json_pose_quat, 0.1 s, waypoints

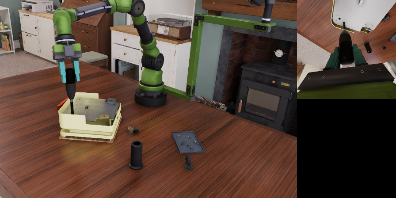R 499 31 1005, 14 33 -94, -92 39 0, 37. Camera 1057 870 1362, -70 -59 -40, -66 75 5
{"arm": {"position": [0.499, 0.031, 1.005], "rotation": [0.151, -0.545, 0.819, 0.099], "gripper": 0.037}}

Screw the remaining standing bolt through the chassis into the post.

{"arm": {"position": [0.499, 0.028, 1.005], "rotation": [0.151, -0.545, 0.819, 0.096], "gripper": 0.027}}
